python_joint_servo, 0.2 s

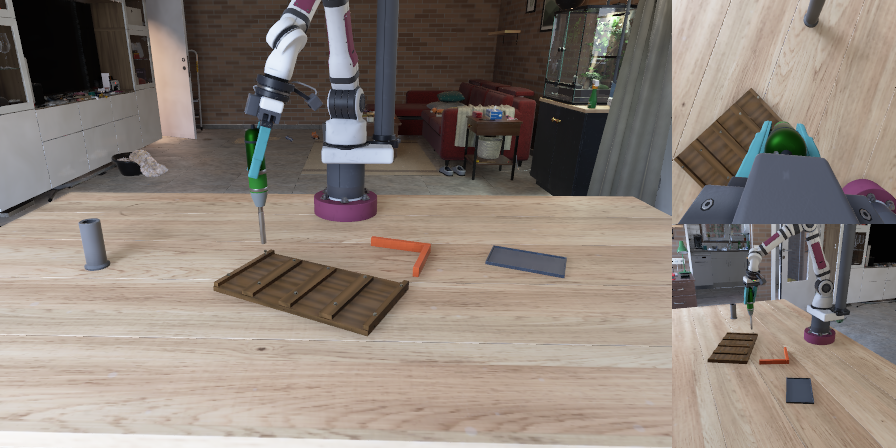R joints 17 13 113 -35 54 57, 342 -172 199, 7 -29 -95, -97 -26 1, 35. Camera 1231 17 410, -94 -3 -34, -3 100 0
arm.servo_j([0.303, 0.235, 1.978, -0.613, 0.943, 0.993])
arm.gripper.move(0.035)

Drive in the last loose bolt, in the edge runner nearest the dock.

arm.servo_j([0.299, 0.219, 2.034, -0.645, 0.886, 1.078])
arm.gripper.move(0.026)
